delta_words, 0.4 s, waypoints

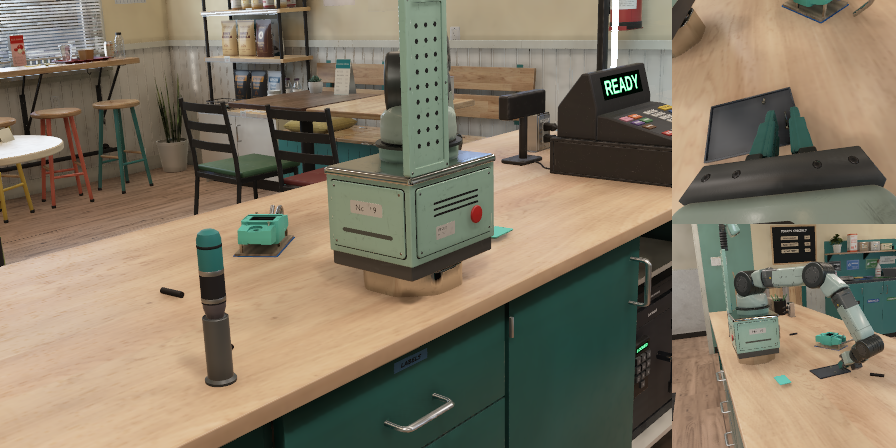R 132 521 2081, -56 59 -59, -72 0 69, 19. Camera 552, -1 26 97, 100 5 0

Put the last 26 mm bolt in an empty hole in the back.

R left 1 down 7
